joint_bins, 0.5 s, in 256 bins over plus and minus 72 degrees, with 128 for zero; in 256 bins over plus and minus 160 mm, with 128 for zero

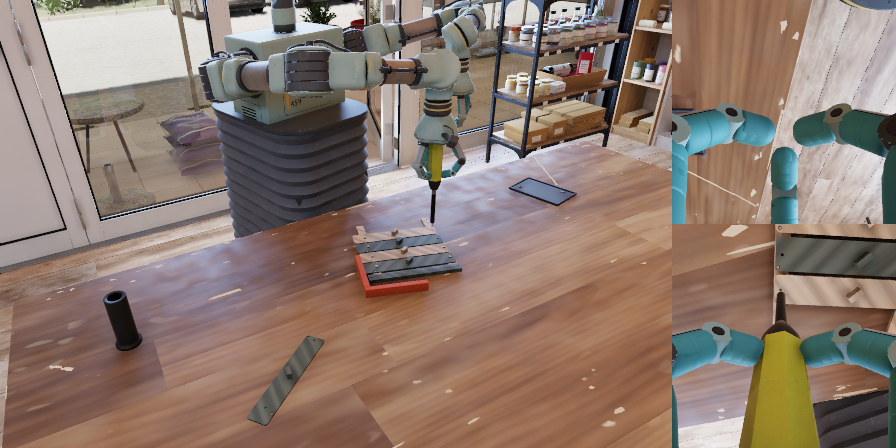R joints 102 5 -102 80 -107 99 11, 517 31 153, 0 -2 -100, -86 -51 1, 25, tips 0 -22 132, 18 9 132, -16 10 131. L joints 113 64 -106 130 -113 106 -122, 369 296 173, 0 -1 -100, -88 -47 0, 15, tips 0 15 132, 13 -8 133, -14 -8 133. Torso joints 286. Base. Camera 1198 -836 654, -67 56 -49, 66 75 -5

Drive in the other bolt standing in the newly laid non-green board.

126 128 127 128 127 127 129 18 128 128 128 128 128 128 127 127 128 128 128 128 128 128 128 128 27 128 128 128 128 128 128 128 128 128 128 128 128 128
